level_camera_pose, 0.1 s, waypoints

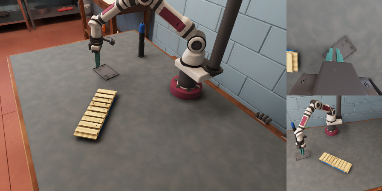R -235 609 959, -9 99 7, 6 -7 100, 10. Camera 685, 3 66 75, 100 -4 0
R441652490491599507506493600010

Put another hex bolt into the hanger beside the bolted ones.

R444657507490599511453486587010
